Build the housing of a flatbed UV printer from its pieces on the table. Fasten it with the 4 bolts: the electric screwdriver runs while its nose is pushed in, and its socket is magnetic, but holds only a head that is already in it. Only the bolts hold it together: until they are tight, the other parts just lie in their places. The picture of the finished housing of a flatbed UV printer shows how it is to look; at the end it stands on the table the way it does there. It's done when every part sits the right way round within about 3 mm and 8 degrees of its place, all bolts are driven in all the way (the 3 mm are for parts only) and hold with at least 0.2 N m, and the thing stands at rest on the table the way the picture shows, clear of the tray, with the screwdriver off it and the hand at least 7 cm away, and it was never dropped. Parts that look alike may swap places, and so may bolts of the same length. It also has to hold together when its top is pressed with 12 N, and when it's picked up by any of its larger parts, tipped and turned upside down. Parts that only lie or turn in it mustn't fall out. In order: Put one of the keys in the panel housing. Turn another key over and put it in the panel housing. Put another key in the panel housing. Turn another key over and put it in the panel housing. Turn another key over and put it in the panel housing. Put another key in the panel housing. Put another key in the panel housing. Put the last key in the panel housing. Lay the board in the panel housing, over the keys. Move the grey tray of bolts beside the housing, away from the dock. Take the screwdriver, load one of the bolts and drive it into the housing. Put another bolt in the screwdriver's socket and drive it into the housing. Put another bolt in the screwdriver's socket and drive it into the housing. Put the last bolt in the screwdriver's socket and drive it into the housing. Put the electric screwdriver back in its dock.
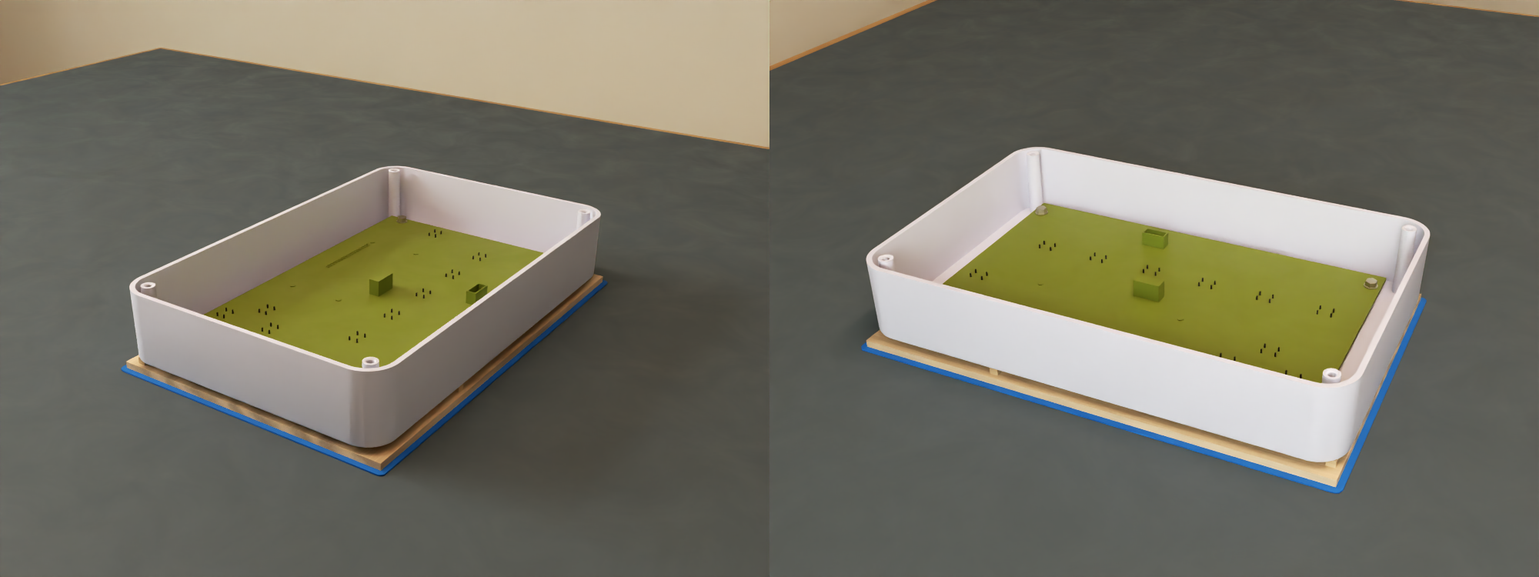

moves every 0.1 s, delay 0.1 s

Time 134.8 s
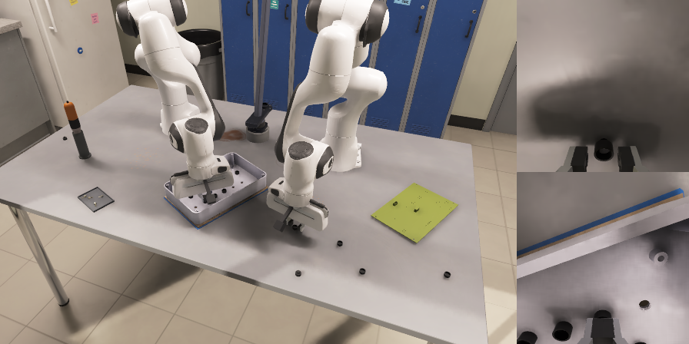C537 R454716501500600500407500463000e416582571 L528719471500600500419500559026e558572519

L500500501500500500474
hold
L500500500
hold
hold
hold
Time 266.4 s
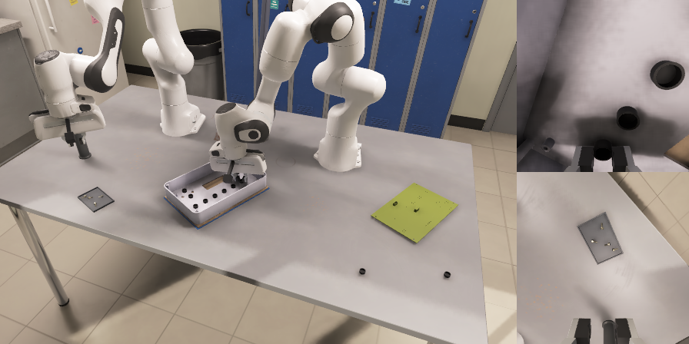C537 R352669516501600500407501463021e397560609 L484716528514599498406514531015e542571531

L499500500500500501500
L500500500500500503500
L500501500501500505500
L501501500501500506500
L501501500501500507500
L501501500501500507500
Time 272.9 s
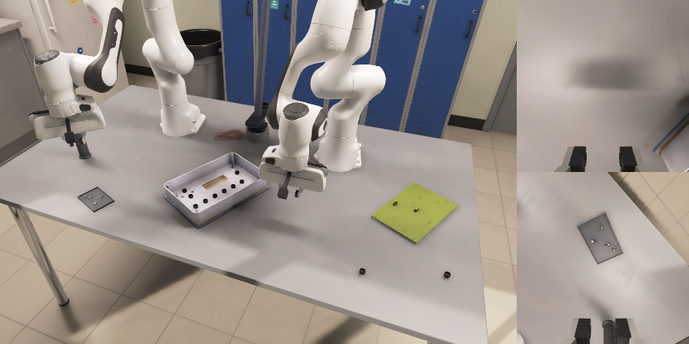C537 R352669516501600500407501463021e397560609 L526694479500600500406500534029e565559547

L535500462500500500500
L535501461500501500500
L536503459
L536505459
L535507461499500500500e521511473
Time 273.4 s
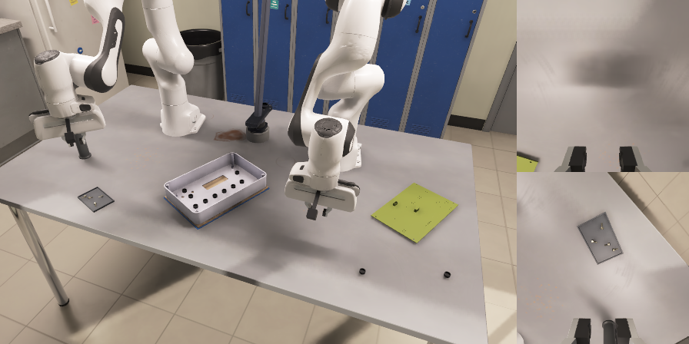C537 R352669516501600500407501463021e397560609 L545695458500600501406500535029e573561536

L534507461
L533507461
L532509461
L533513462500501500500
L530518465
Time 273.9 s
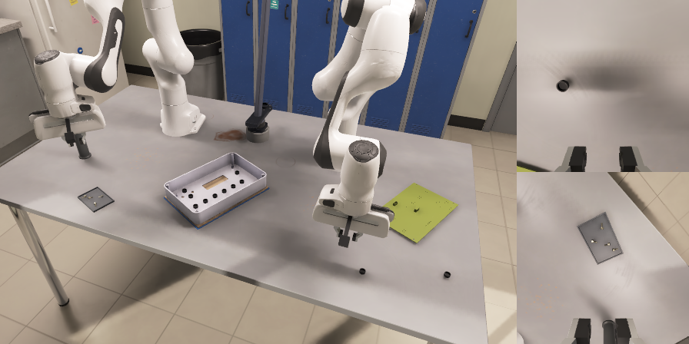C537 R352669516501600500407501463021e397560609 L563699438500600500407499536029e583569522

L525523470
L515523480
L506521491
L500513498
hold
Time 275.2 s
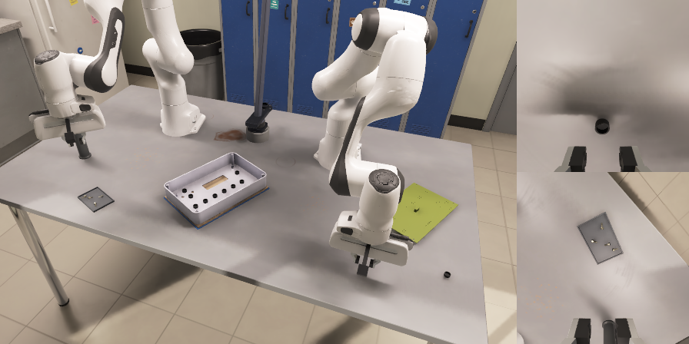C537 R352669516501600500407501463021e397560609 L572711427500600500407500536029e589580509

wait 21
L500503500500500500503
L501512500
L501518501
L500517502500500500494
L499511500
L500508500
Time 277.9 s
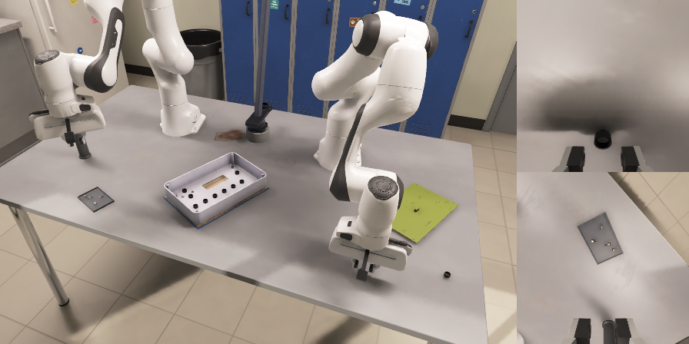C537 R352669516501600500407501463021e397560609 L572716427500600500407500536028e589583506

L500505500
hold
hold
L500500500500500500474
hold
hold
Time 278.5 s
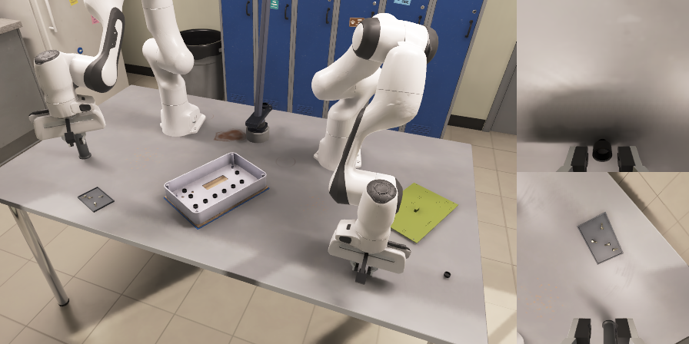C537 R352669516501600500407501463021e397560609 L572719427500600500407500536026e589584504

hold
hold
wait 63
L500497499
L498487498
L493478497500502500500
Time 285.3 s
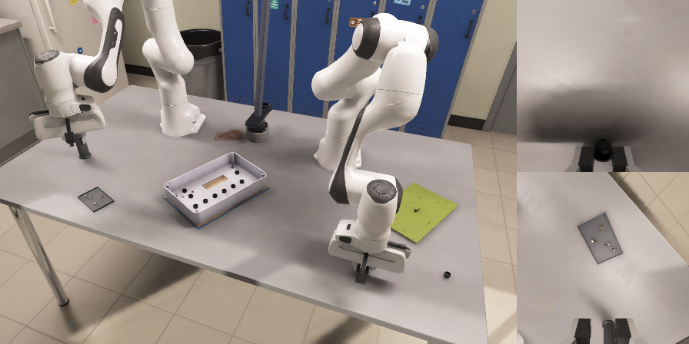C537 R352669516501600500407501463021e397560609 L572719427500600500407500536015e589584505

L481474497499507500500
L470477500500511500500
L460481503500515501500e493492507
L457485507499518501500
L457487512499519501500
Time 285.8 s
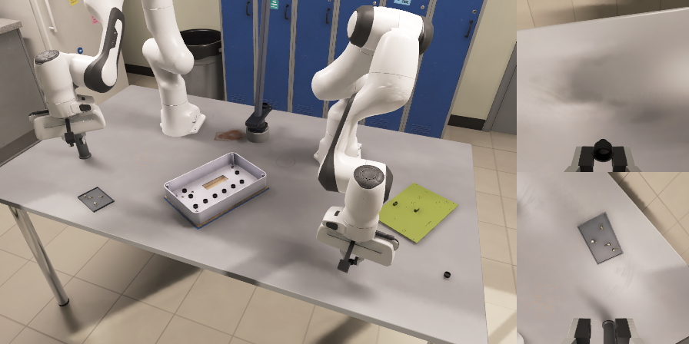C537 R352669516501600500407501463021e397560609 L560707427499600499413500550015e586578510

L456487515499518501500
L456490517499518501500
L454493519499518501500
L454493520499518501500
L454493522500518501500
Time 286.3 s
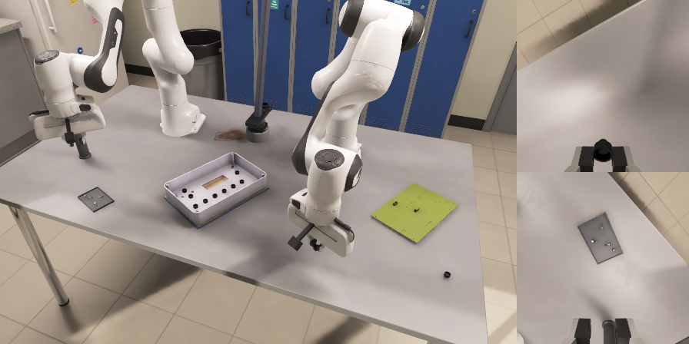C537 R352669516501600500407501463021e397560609 L537701434497600497435500576015e580574513

L454492523499518501500
L455492524499518501500
L455494525499519501500e491498503
L456496526499519501500
L455497528499518501500
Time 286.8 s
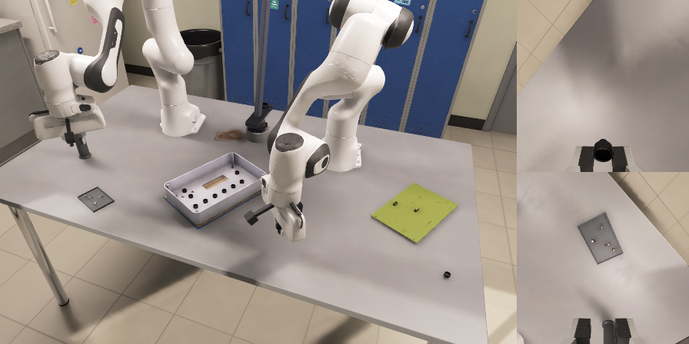C537 R352669516501600500407501463021e397560609 L513697447495600497464501593015e573572516

L454497529498518501500
L455498529498518500500
L456498530498518500500
L457497532499518501500
L458497532498518501500e488503499
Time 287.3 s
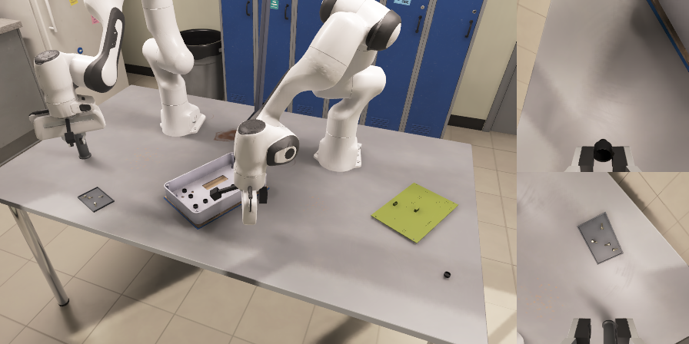C537 R352669516501600500407501463021e397560609 L489696462494600496497504600015e566573517

L458498532498517501500
L458500533498518500500
L459500534498518500500
L461501534498518501500
L464503535498518501500
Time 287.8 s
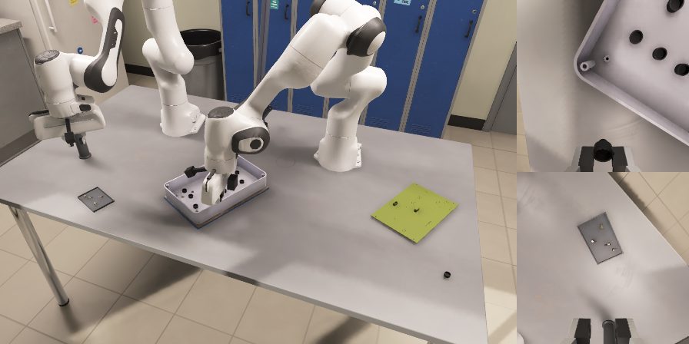C537 R352669516501600500407501463021e397560609 L467695479492600495530508595015e557575516

L465505536498518500500
L466505538497518500500
L468508539497518500500
L471513540497518501500
L476520538498516500500e478516496
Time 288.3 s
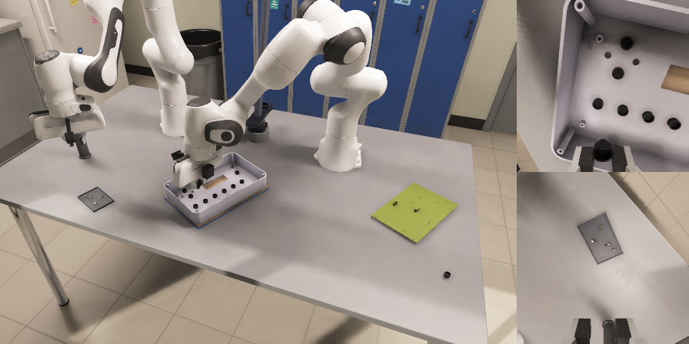C537 R352669516501600500407501463021e397560609 L448698499490599493560511579015e547579516

L484526534498512500500
L492529525499507500500
L497525514500503501500
L500518505
L500508502
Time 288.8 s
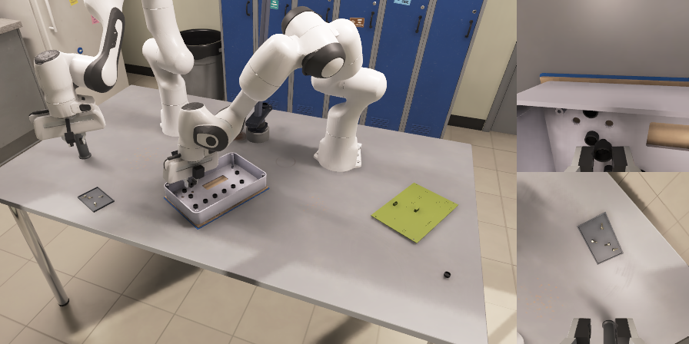C537 R352669516501600500407501463021e397560609 L441711514489599493574513566015e536588514

hold
hold
hold
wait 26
L500502500
L500505500
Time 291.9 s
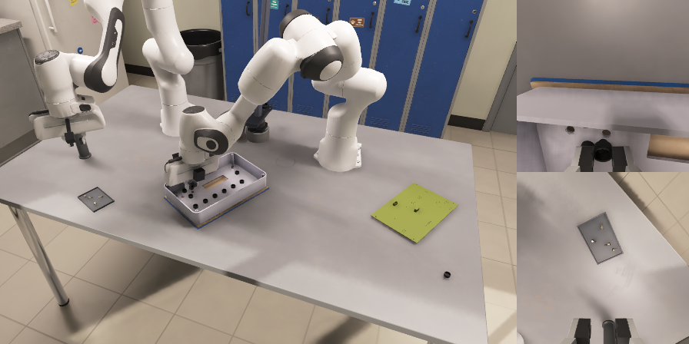C537 R352669516501600500407501463021e397560609 L441713514488599493574513566015e535589514

L500506500
L499505499
L500504499
L501503500
L500502500
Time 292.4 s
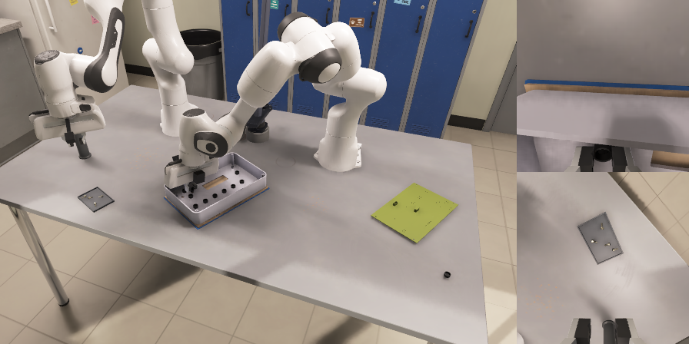C537 R352669516501600500407501463021e397560609 L441715514488599493574513566015e534590513

L500502500
L500502500
L501502501
L502502501
hold
L502502501
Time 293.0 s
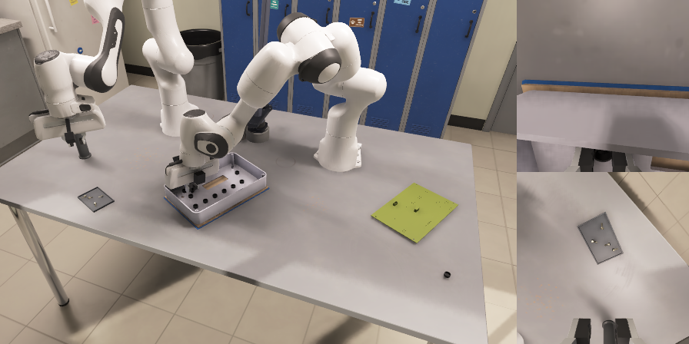C537 R352669516501600500407501463021e397560609 L441716514488599493574514566015e534590513

L502502501
hold
L501502500500500499500
L500502500501500497500
L500502500502500495500
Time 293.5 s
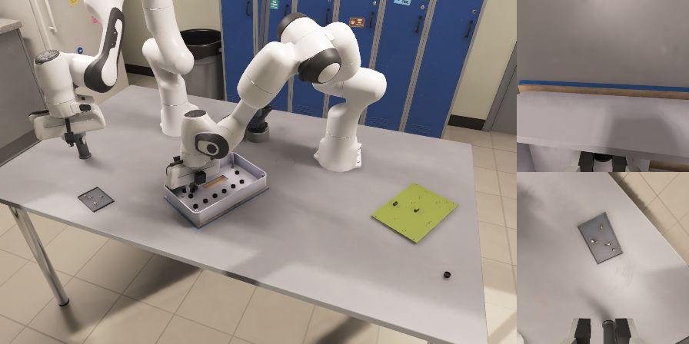C537 R352669516501600500407501463021e397560609 L441716514488599493574514566015e534591513

L500502499503500494500
L500501499504500494500
L500501500504500495500
L500501500503500496500
hold
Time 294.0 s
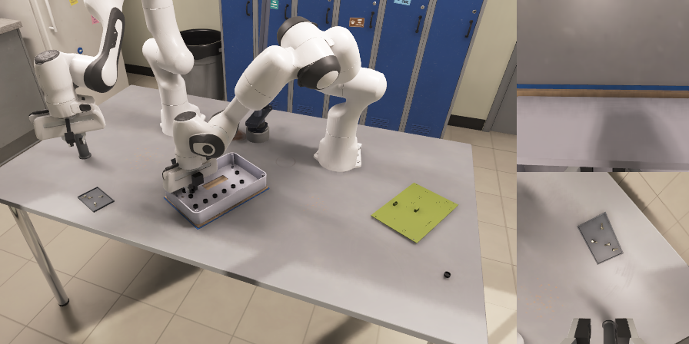C537 R352669516501600500407501463021e397560609 L441717514498600499575502566015e533593511

L500502500
hold
hold
hold
hold
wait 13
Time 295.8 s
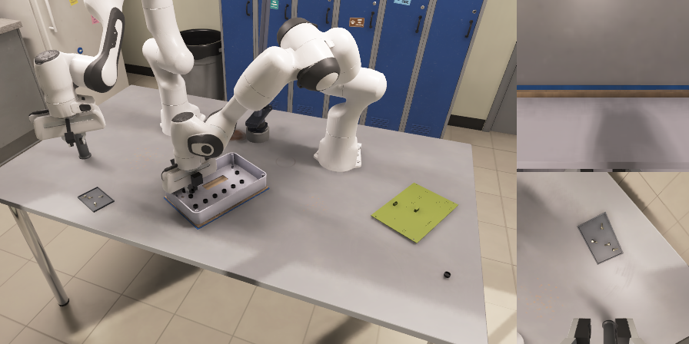C537 R352669516501600500407501463021e397560609 L441717514499600500575500567015e533594511

hold
hold
hold
hold
hold
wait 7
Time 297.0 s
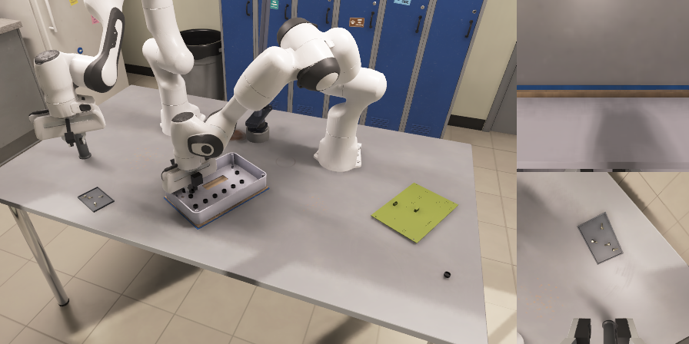C537 R352669516501600500407501463021e397560609 L441717514499600500575500567015e533594511

hold
hold
hold
hold
hold
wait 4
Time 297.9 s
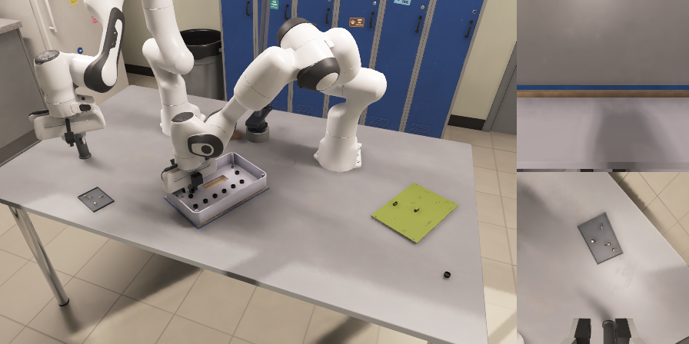C537 R352669516501600500407501463021e397560609 L441717514499600500575500567015e533594511

hold
hold
hold
hold
hold
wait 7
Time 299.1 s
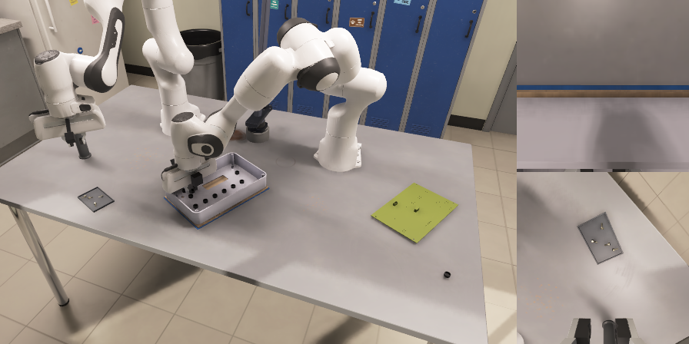C537 R352669516501600500407501463021e397560609 L441717514499600500575500567015e533594511

hold
hold
hold
hold
hold
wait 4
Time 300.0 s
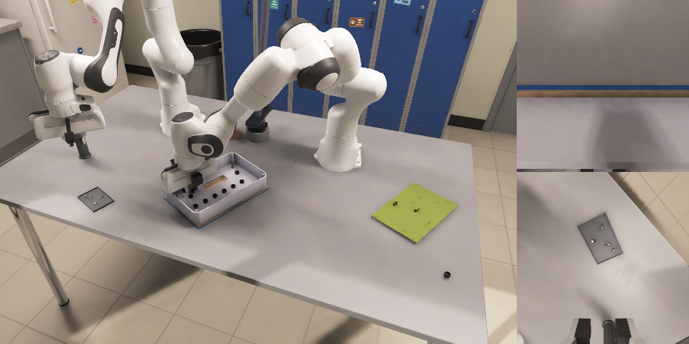C537 R352669516501600500407501463021e397560609 L441717514499600500575500567015e533594511

hold
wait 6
L500502500500500499514
L500502500500500499506
hold
hold
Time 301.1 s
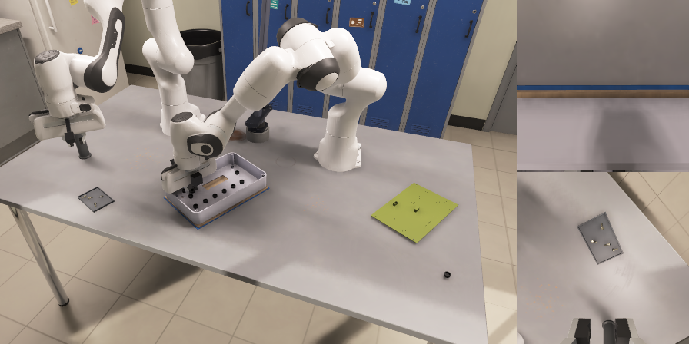C537 R352669516501600500407501463021e397560609 L441717514500600500575500566018e533594511

L500497500
L501488500
L504479498500499500500
L514476493500496500500
L526478487500494500500
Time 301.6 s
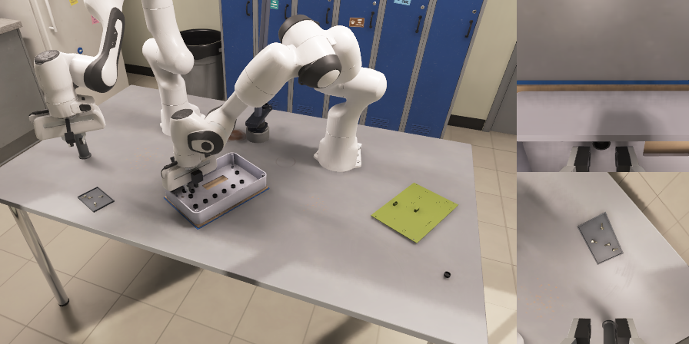C537 R352669516501600500407501463021e397560609 L442713514500600500574500567021e535591512

L538482482500491500500
L545486479501490500504e534476505
L548490476501489500500
L549493475501489500500
L548493476500490500500
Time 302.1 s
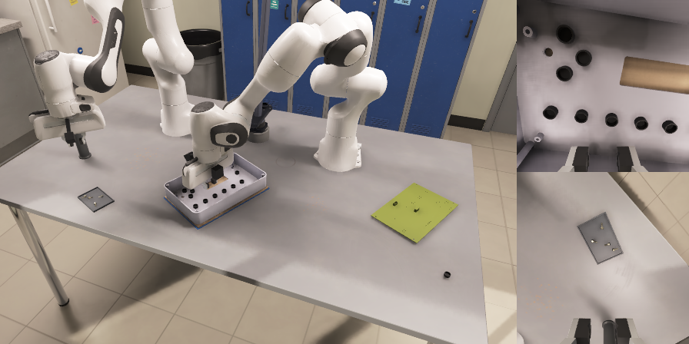C537 R352669516501600500407501463021e397560609 L461704505499600500563500578025e550578515

L548494477500490499500
L548495477501491499500
L550496475501491499500
L551496474500491500503
L550496476500491500500e522489514
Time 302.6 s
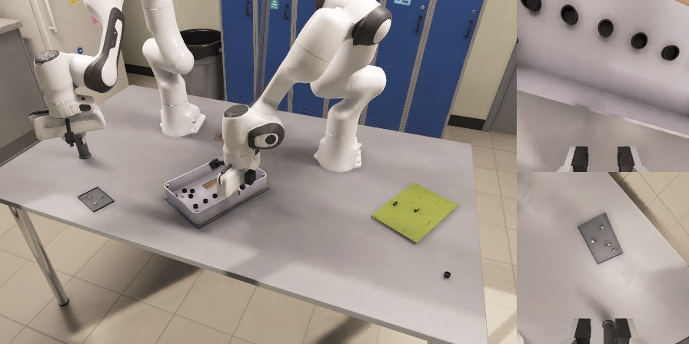C537 R352669516501600500407501463021e397560609 L487701492500600500548500588025e564569522

L550496476501490499497
L548497476501491499500
L547498477500491500500
L547498477500491500500
L547497477500491499500
